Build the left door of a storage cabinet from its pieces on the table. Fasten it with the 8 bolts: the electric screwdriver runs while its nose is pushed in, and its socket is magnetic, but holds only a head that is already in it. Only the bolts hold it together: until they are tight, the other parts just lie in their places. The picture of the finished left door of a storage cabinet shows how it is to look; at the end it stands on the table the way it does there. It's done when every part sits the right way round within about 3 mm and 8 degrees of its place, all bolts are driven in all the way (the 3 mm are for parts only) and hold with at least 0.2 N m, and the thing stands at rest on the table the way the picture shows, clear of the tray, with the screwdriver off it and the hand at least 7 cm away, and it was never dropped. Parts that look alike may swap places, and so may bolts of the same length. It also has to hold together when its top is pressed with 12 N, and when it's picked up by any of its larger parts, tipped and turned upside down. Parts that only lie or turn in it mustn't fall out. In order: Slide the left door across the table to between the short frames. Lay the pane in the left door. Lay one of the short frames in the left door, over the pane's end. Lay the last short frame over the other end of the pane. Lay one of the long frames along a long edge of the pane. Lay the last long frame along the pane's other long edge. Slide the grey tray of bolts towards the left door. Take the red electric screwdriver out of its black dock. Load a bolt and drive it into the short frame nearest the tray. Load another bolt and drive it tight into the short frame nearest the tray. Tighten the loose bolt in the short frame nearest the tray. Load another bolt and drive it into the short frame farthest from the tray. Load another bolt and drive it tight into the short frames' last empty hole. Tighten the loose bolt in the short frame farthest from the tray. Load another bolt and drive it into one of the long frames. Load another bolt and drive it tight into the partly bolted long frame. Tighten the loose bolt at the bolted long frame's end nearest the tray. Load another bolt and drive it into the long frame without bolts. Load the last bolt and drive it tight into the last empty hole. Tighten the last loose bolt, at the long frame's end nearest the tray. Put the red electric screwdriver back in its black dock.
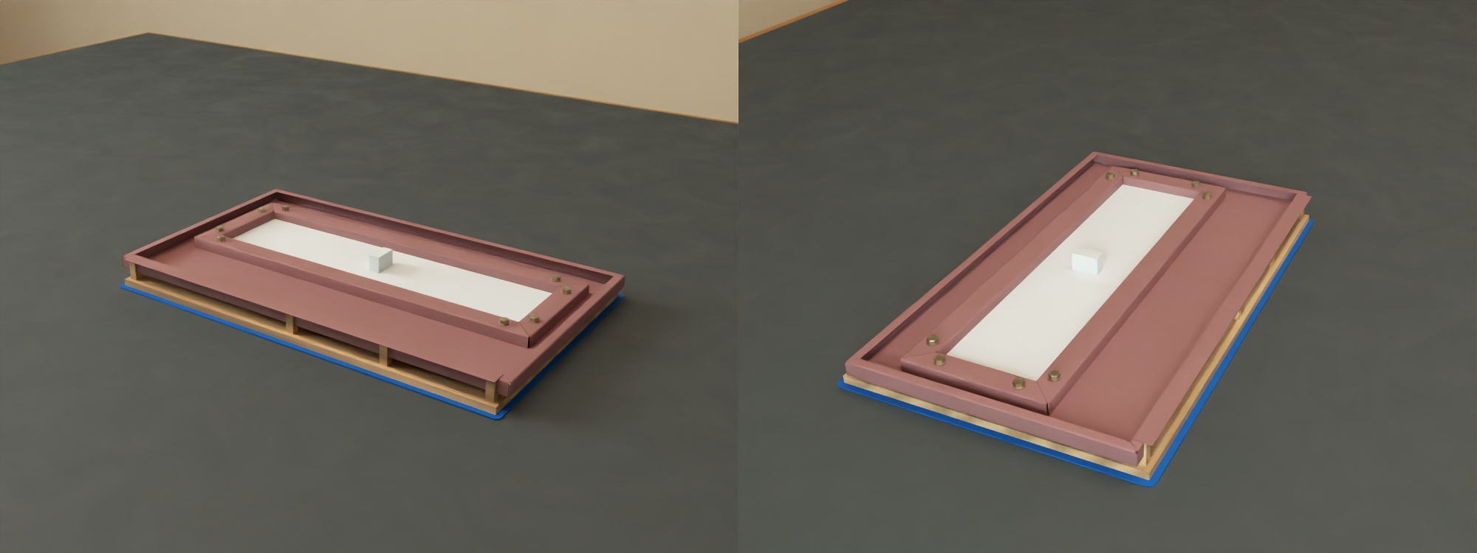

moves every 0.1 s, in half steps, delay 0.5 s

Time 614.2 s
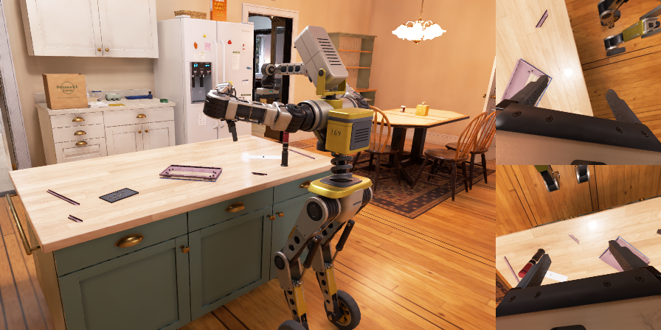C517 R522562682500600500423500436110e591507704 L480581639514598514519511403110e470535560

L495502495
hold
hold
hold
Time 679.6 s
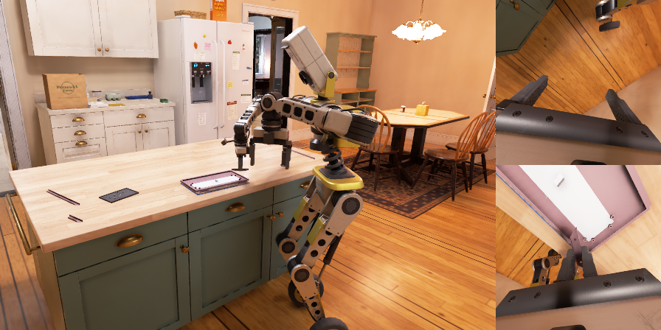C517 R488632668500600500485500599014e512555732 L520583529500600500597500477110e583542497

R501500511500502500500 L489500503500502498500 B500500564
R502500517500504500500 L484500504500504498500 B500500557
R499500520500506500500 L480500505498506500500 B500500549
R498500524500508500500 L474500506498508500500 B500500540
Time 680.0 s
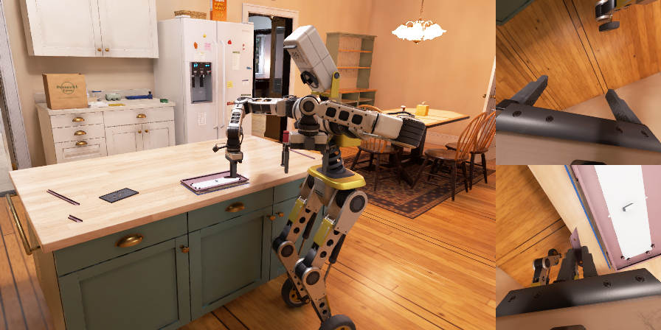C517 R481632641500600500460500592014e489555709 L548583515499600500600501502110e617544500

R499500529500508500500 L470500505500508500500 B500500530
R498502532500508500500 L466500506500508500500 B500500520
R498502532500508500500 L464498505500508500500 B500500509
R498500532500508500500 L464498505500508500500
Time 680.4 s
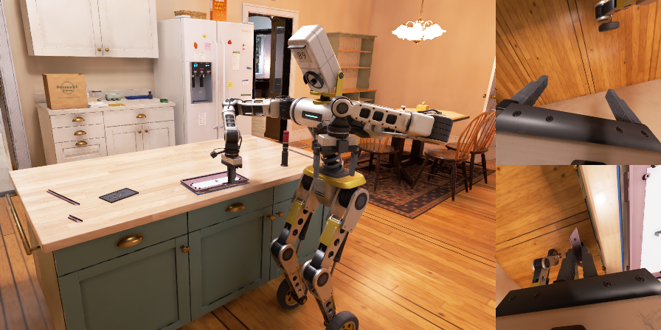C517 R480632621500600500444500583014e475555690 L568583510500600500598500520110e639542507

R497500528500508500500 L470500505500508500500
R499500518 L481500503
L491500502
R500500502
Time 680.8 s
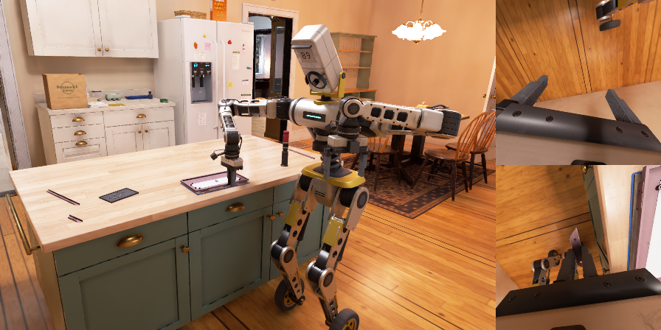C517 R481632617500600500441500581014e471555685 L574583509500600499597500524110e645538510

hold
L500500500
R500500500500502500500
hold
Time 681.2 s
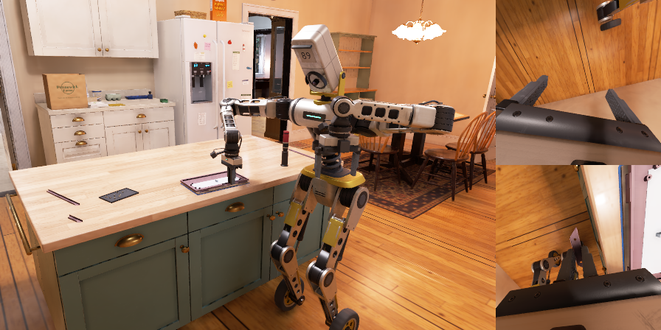C517 R480632623500600500445500583014e473554691 L567582510500600499598500519110e639536508

hold
hold
B502500500
B509500500
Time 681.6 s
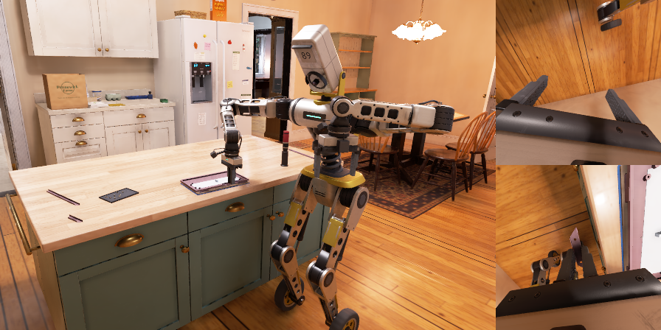C517 R480632623500600500445500583014e474554691 L567582510500600499598500519110e639535508

B521500500
B534500501
B544500501
R499502498 L500502498 B552500501
B558500501
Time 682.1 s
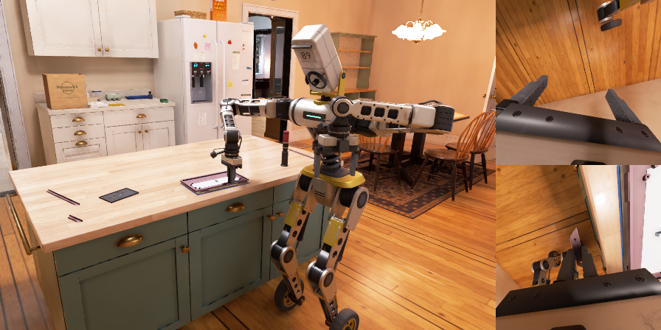C517 R480632622500600500445500584014e473554691 L567582510500600499598500519110e639535508

B562500501
B564500501
B562500502
R500500498 B557500502
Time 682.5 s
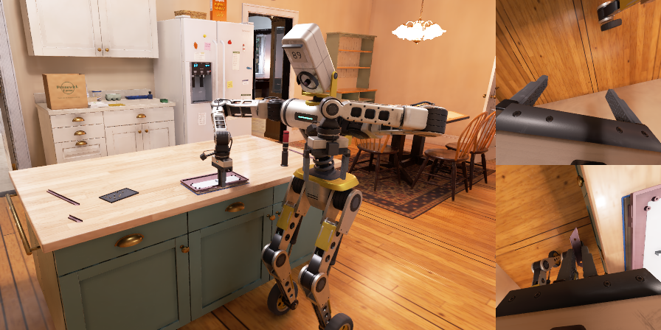C517 R468632612500600500445500584014e463554682 L555582499500600499598500520110e629535500

B551500501
R501498502 B543500500
B532500501
B520500501
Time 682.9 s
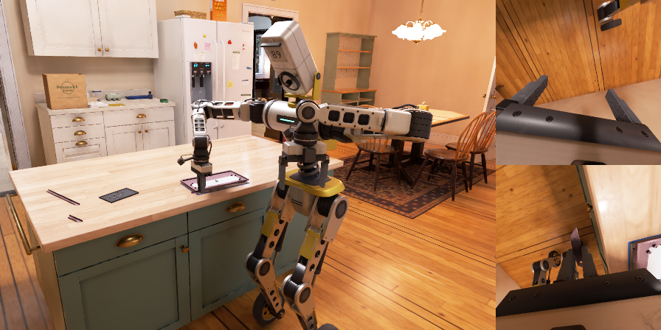C517 R447632593500600500445500583014e442555663 L535583481500600499598500520110e609536482

R501498502 L501498502 B508500500
L498498501 B501500497
R500500508 L493498502500502500500 B499500491
R500500515500504500500 L487500503500504500500 B500500484
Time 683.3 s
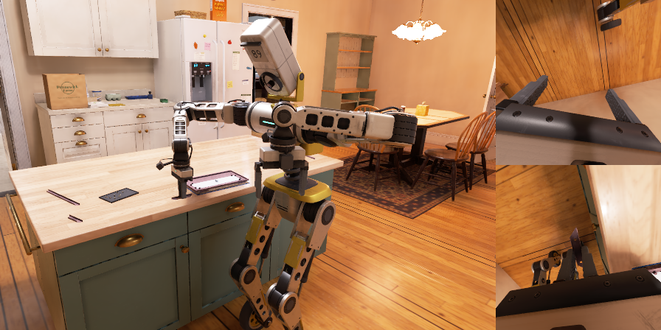C517 R431633578500600500445500583014e425555648 L519583467500600499598500520110e592536467

R499500518500506500500 L481500503500504500500 B501500478
R499500520500506500500 L478500505500506500500 B501500472
R501500521500504500500 L476500506500506500500 B500500465
R501500521500504500500 L475500508500506500500 B500500459
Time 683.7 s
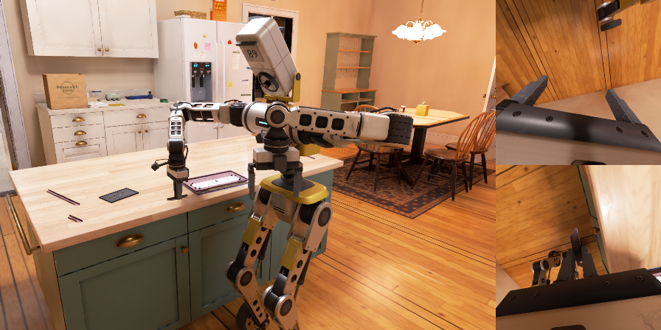C517 R428632577500600500445500584014e421555644 L515582465500600499598500520110e587535463

R503500521500506500500 L477500509500506500500 B500500454
R503500519500506500500 L482500508500504500500 B500500448
R504500517500506500500 L482500508500504502500 B500500443
R504500517 L481500510500506502500 B500500439
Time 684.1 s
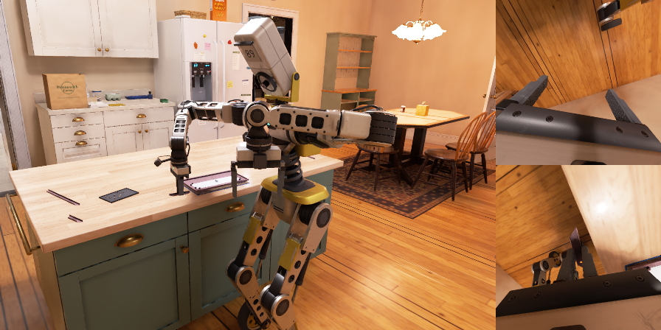C517 R428632589500600500455500589014e427554656 L502583468500600499600500508110e576534460

R504500516500504500500 L483500508 B500500434
R507500514500504500500 L487500509500504500500 B500500430
R507500514500504500500 L489500510500504500500 B500500427
R505500512500504500500 L489500510500504500500 B500500424
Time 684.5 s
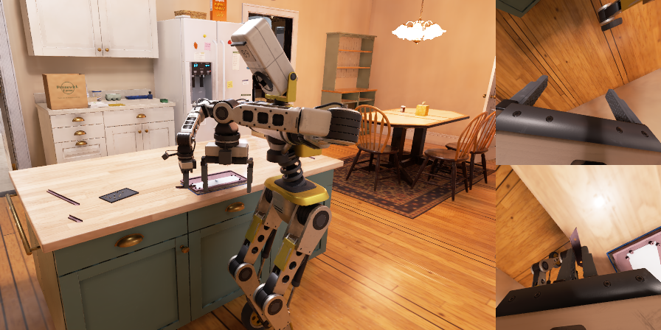C517 R432632612500600500476500597014e447554679 L478583478500600499599500487110e546532455

R506500510 L492500508 B500501421
R506500508500502498500 L494498509500502500500 B500501420
R505500505 L494498507 B500500418
R503500505500502500500 L497500505500502500500 B500499417
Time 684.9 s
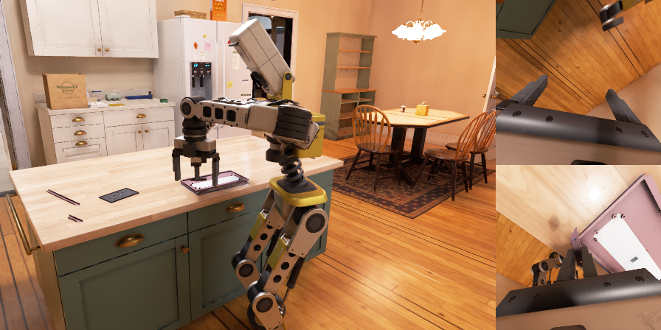C517 R441632634500600500496500600014e466554694 L457583492500600499594500465110e523531455

R503502505 L497500505 B500500417
B500500418
B500500418
L500500498 B500500419
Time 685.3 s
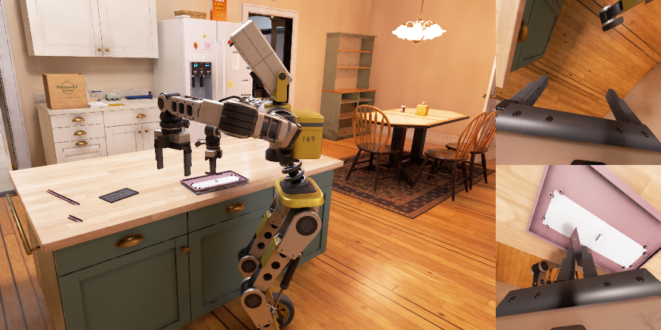C517 R458632656500600500523500597014e498554708 L437582516500600499582500442110e491531463

R498500500 L503500497 B500500421
R495498497 L501500494 B500500424
R493498496500498500500 L500500492500498500500 B500500426
R492500498 L501500490500496500500 B500500429
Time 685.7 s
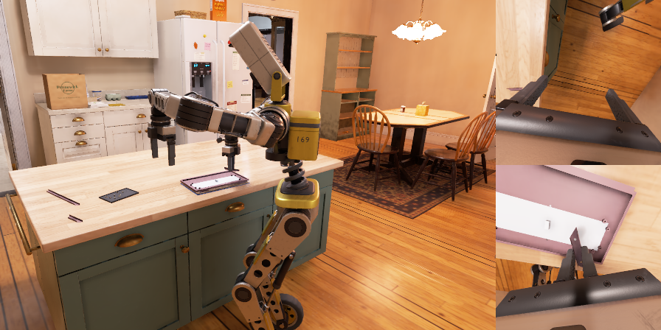C517 R480632674500600500547500588014e532554713 L423582544500600499564500423110e462530480

R490500498500498500500 L501500488 B500500434
R488500497500496500500 L502500486500496500500 B500500438
R486500497 L500500485 B500500442
R486500497500496500500 L500500485502496500500 B500500447
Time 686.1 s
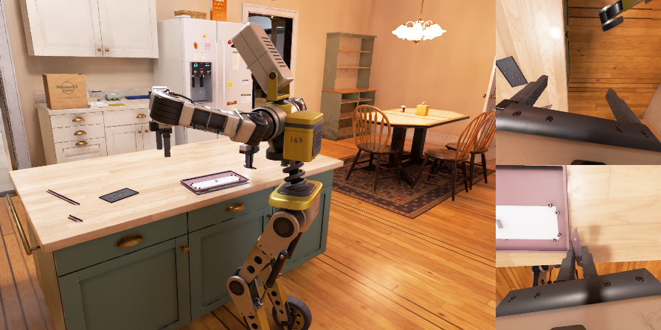C517 R503632685500600500567500574014e564554710 L417582572500600499543500410110e439531500

R484500498500496500500 L498500483502496500500 B500500453
R482500497500496500500 L497500481500496500500 B500500459
R482500499500494498500 L495500478500496500500 B500500465
R482500499500494500500 L495500478500494500500 B500500470
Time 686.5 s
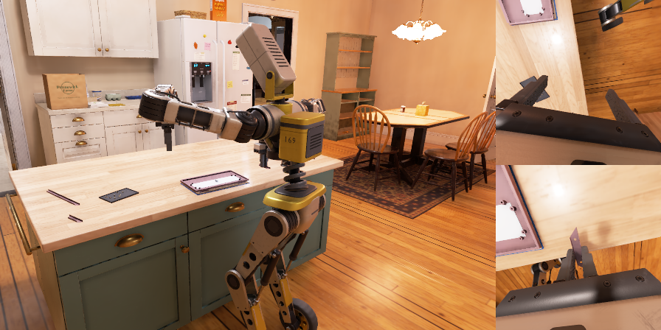C517 R523632689500600500579500561014e587554703 L417582593500600499527499404110e425531520

R480500499500494500500 L495500478500494500500 B500500477
R479500501500494500500 L495500478500494500500 B500500483
R477500500500494500500 L496502476500494500500 B500500490
R478500498500494500500 L496500476500494500500
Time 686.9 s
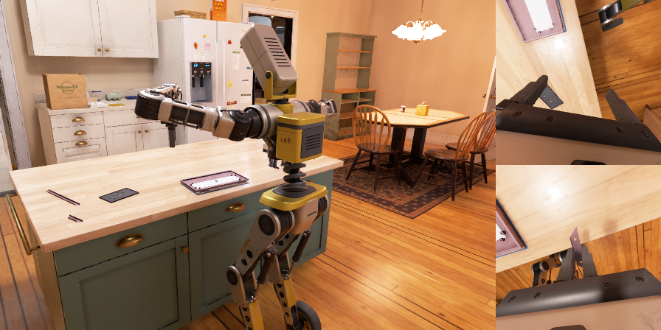C517 R534632690500600500585500552014e601554696 L419582606500600500516500401110e418533533

R480500499 L493500478500494500500
R485500500500496500500 L496500483
R492500500 L498500491
L500500498
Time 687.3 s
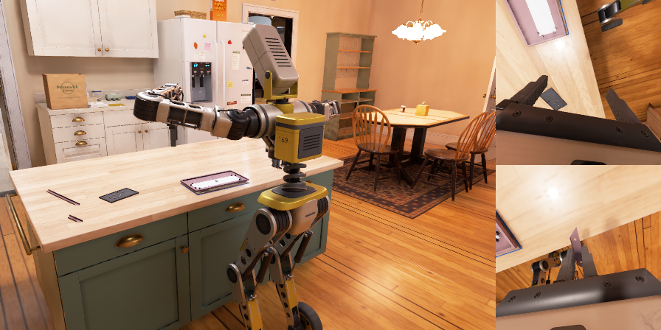C517 R537632690500600500586500551014e605555693 L420582609500600500514500401110e415534537

Le502492500
hold
hold
hold
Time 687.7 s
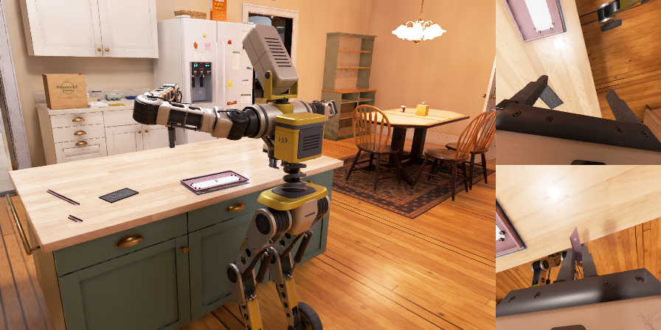C517 R533632690500600500584500554014e601555695 L419582604499600500517500402110e416536533

hold
hold
hold
hold
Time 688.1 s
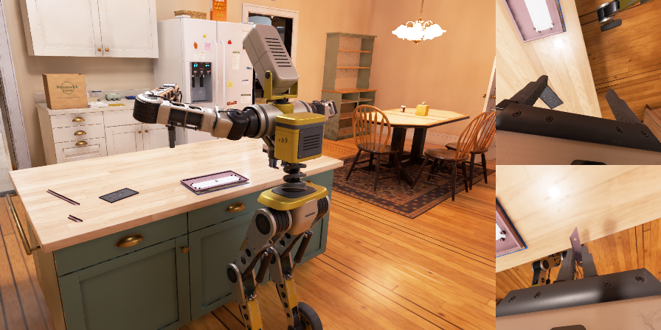C517 R533632689500600500585500553014e601555695 L419583604500600500517500402110e416535533

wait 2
R498500500 L502500500500500500493
R491496496497500503500 L504502507503498497500
R482492491491498510500 L510506517509496490500
R467484483485498519500 L523510531515492481500
R453476475478498528500 L535514540522488472500
R438470469473496534500 L543518550525486465500
R426464467470496538500 L548518556529484460500
R424462466467496539500 L551516559530484456500
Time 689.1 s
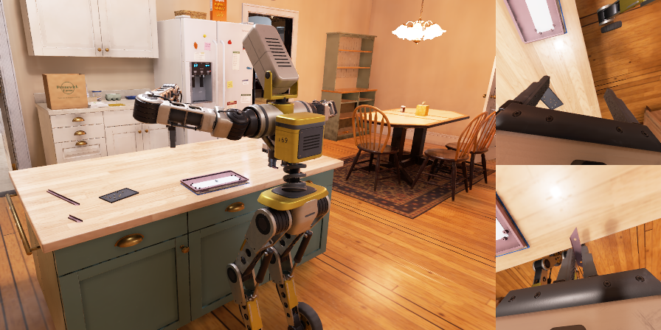C517 R531632689498600498584502554014e601555695 L420583606502600502518501402103e416536533

R426460467467496541500 L553514559528486456500
R426458468468496543500 L552514561526486455500e496516509
R423458470471496542500 L552514563527486453500
R425458470471498542500e478520507 L550514562525488453500
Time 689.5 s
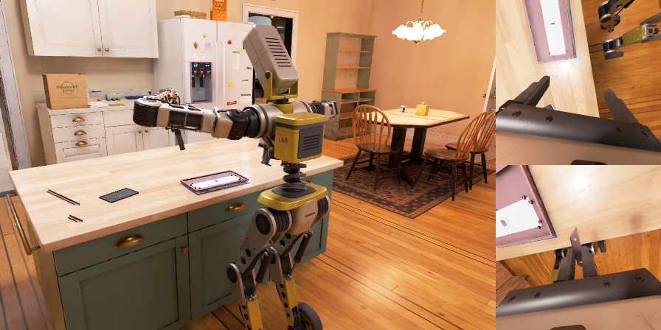C517 R520626683477595480579530553014e602555694 L428586615523595519529512405103e415538533

R426456468469498542500 L547514560525490453500
R427456469469498542500 L547516558523490450500
R427454469471498542500 L545516557523492450500
R428454473471498542500 L545514557523492452500
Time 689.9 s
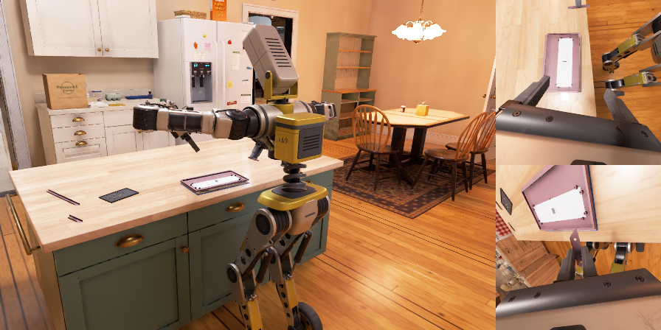C517 R503617676451576458563564543014e601558695 L439590628549577541544518412103e414543533

R432456476471500542500 L544514555521492452500
R441460479474500539500 L539510549520496456500
R453464482477500533500 L533506541516498461500
R466474487484500523500 L524504529511498472500
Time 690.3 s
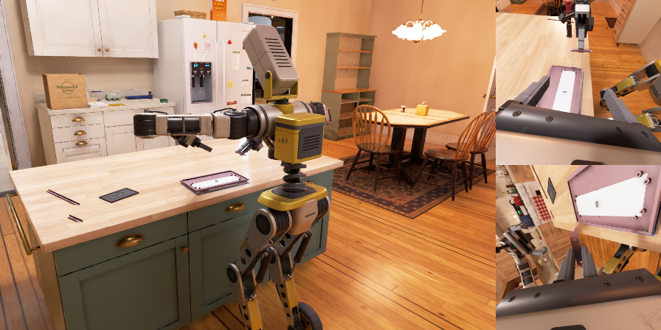C517 R484606668431542441534591524014e593568696 L451593643570542557558513420103e412553541

R479486493490502514500 L512504518508498484500
R491492496494500507500 L504502509504500493500
hold
R500500500500500500500
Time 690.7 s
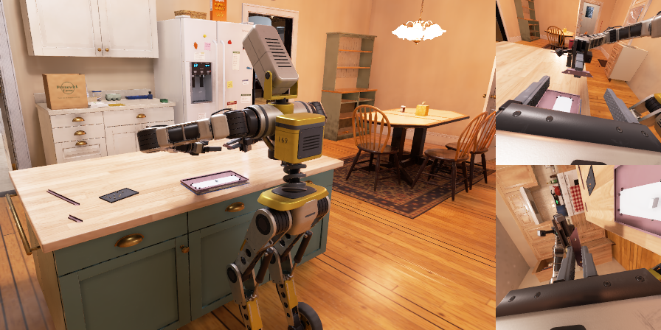C517 R472598664424512436509599507014e586579695 L459595653577512563563504423103e412565548

hold
hold
hold
hold
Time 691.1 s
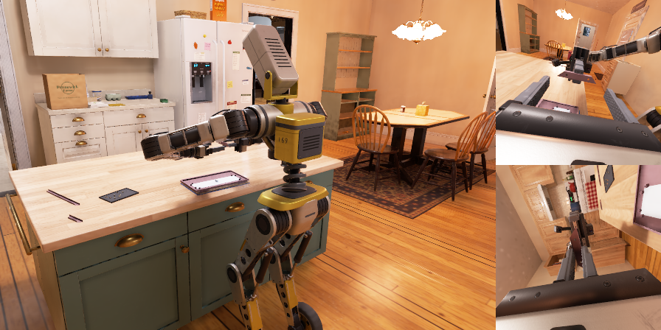C517 R468595663423500436500600500014e582586692 L462596656577500564564500423103e414573553

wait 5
L503500503
L510502509e499498510
L518502517500500498500
L525500525
L526500527
L523500522498500500500
L515500514
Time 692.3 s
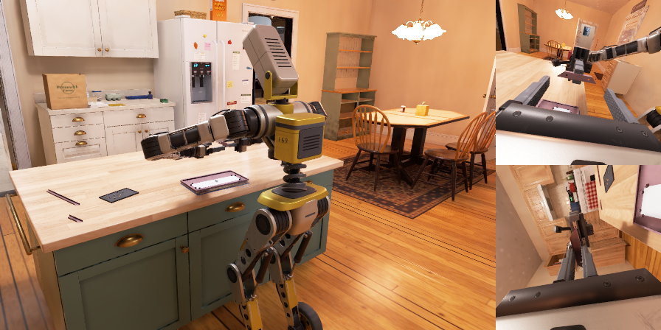C517 R468595663423500436500600500014e582586692 L462596657577500564564500423103e414573553

L509500506
L505500503
hold
hold
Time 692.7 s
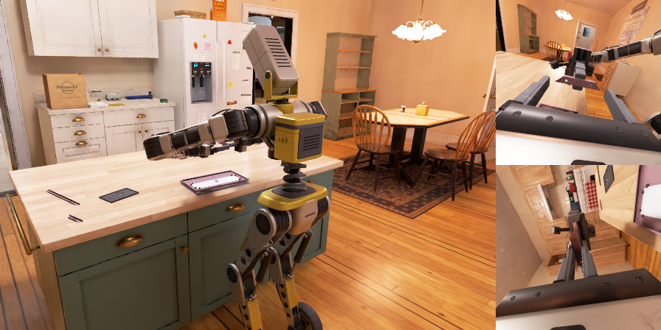C517 R468595663423500436500600500014e582585692 L467596662577499564564500423103e414575558

L500500500500500500481
hold
hold
hold
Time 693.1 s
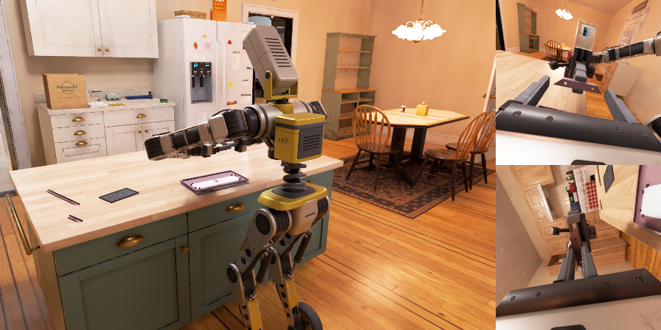C517 R468595663423500436500600500014e582585692 L469596664577500564564499423103e415575560

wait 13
R500500498500500500514
R500500498500500500513
hold
hold
hold
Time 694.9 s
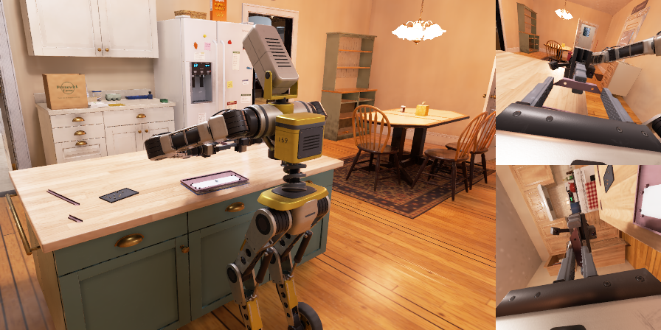C517 R468595663423500436500600500014e582585692 L469596663577500564564499423089e415575560

hold
R501500502
R509500506
R519502515502500499500 L499500498
R531502524503500495500 L493500494
R543506534507500489500 L488502491500500502500
R555516537515500481500 L481506485497500505500
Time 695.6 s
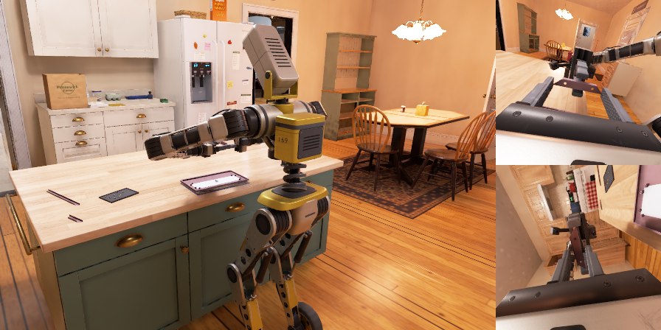C517 R468595662423500436500600500027e582586692 L469596664577500564564499423089e415575560

R562524539522500471500 L474516481491500510500
R569526536528500464500 L468528479484500521500
R571530537531500460500 L467538483478500529500e486444497
R573532537531500458500 L471546486472500536500
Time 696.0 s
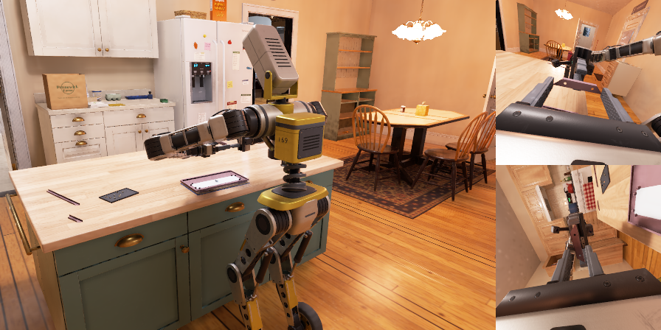C517 R474595667423503436503600502027e586583693 L468596663577500564564499423089e415575560

R573530537531500458500 L470550488469502542500
R573528537531500458500 L468550488468502543500
R572528539531502458500 L468550488468502543500
R572528539531502458500 L468550488469502542500
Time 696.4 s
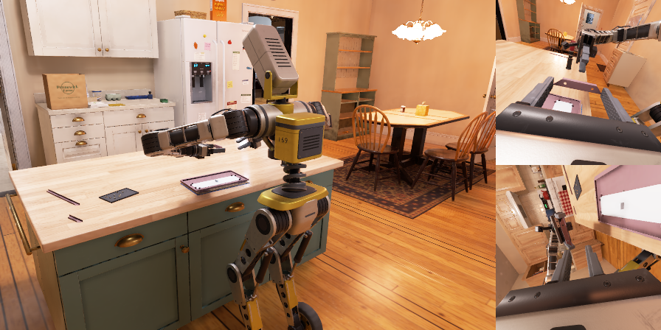C517 R488601675427532440526595520027e596572694 L462601659576515563564500423089e413571556

R574526540531502458500 L466550487469502542500
R576524542533502459500 L467548485467502541500
R577524545533502459500 L465546485467502541500e519440561
R577524545531502458500 L461544484469502542500e522456559
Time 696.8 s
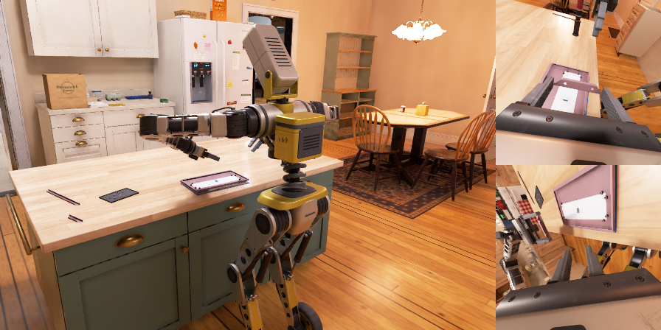C517 R506608684445570454556571542027e606559692 L455613655565555553562502422089e411552561

R572522541531502460500 L461544482467502541500e524470558
R565518537530502464500 L463542482467502541500e526482560
R552512530524502471500 L465538483469502540500e525494556
R534508519515500481500 L467534485472502536500e521508549
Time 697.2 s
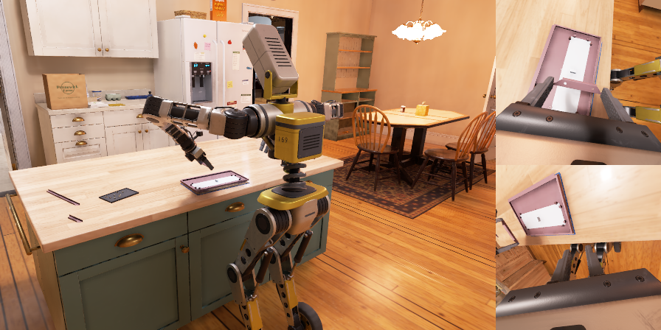C517 R521613692467590473573543553027e609556691 L448623653546580538560502420089e413542570

R518506509507500489500 L474528489477502527500e515518539
L483518496485502519500
L491510496493500511500e505510514
L499504498497500503500
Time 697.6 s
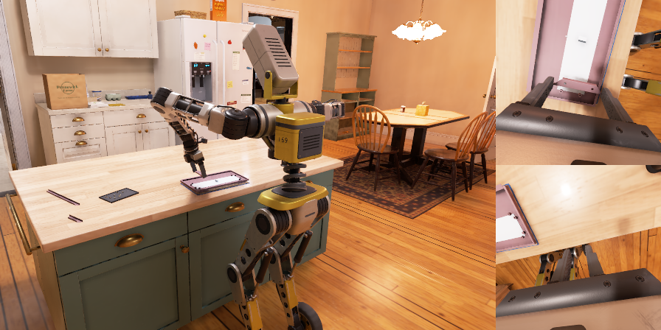C517 R536617701493600495581509557027e610555690 L439632649519597515558502419089e418535583

hold
hold
L500500500
hold
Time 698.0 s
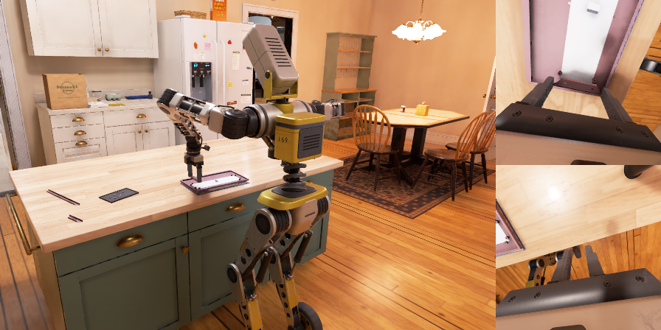C517 R540618703500600500582500557027e610554690 L434637647500600500557500418089e421537592

hold
hold
hold
hold
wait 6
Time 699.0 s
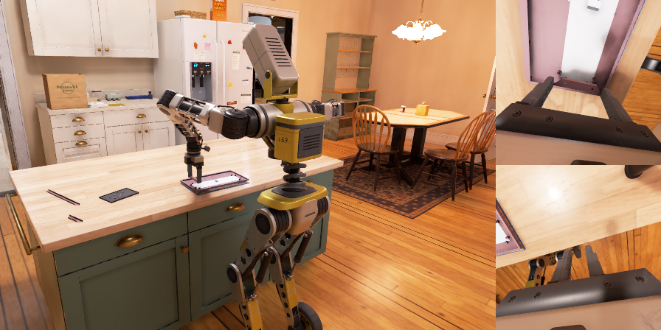C517 R540618703500600500582500557027e610554690 L434638647500600500557500418089e421538592

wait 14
L498504500
L496506499e495512495
L495512497500498500500
L491516496e492522492
L488516497
L490518498500498500500e494522492
Re500496500 L492516498
L499512498e493520494
Re500496500 L500510500
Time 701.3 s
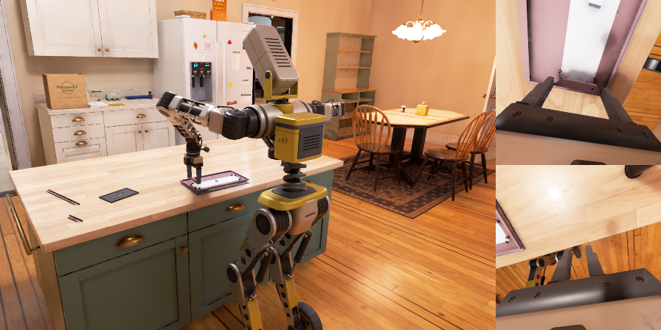C517 R540618703500600500582500557027e610555690 L433639646500600500558500418089e420540591

L500514500
L500510500e497516495
L500504502
L498508500
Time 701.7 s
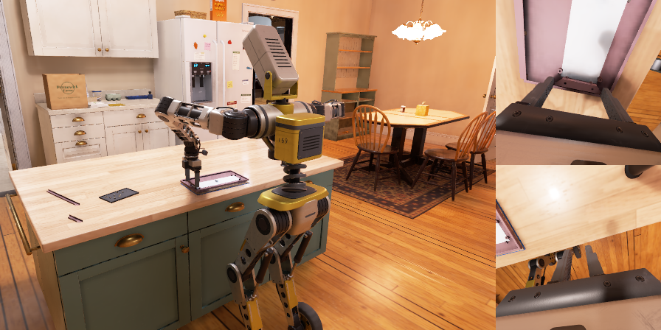C517 R540618703500600500582500557027e610554690 L431643646500600500559500419089e419544590

L501506502
L502504500
L500504500
hold
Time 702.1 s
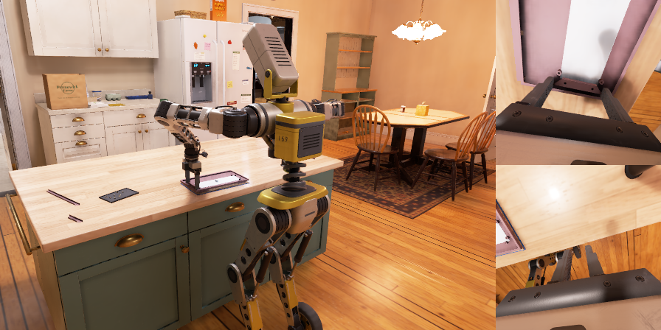C517 R540618703500600500582500557027e610554690 L431645646500600500558500419089e418548589

hold
hold
hold
hold
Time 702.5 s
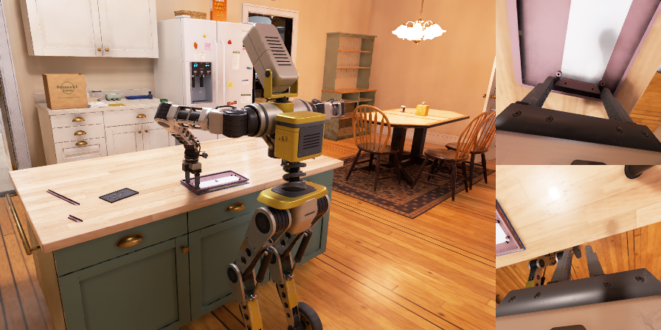C517 R540618703500600500582500557027e610554690 L431646646500600500558500419089e418549589

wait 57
L500504498500500500514
L500504498500500500508
hold
hold
L500496500
L500490500
L499482498e493500486
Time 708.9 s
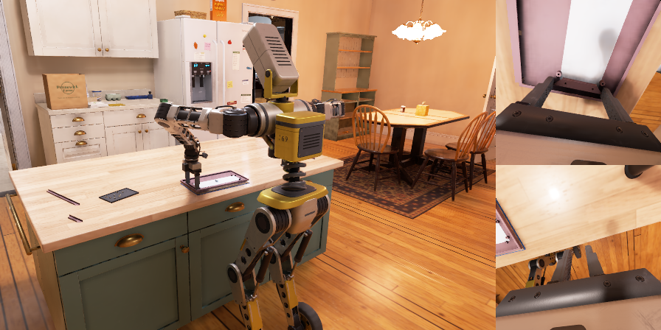C517 R540618703500600500582500557027e610554690 L431646646500600500558500419093e418550589

L498470493
L491460479
L485454461
L479454439
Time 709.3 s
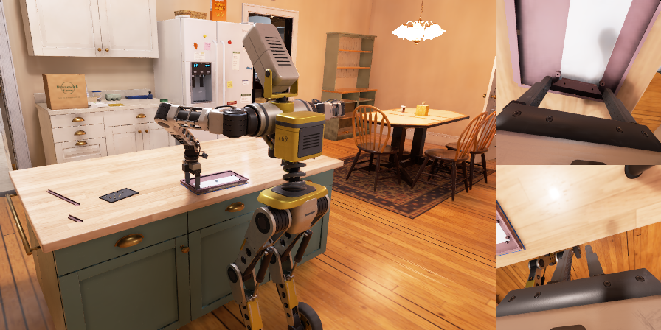C517 R540618703500600500582500557027e610554690 L431647646500600500558500419097e418550589

L474456423
L473460412500502500500e479488398
Re500494500 L473462411e485502389
L472464410
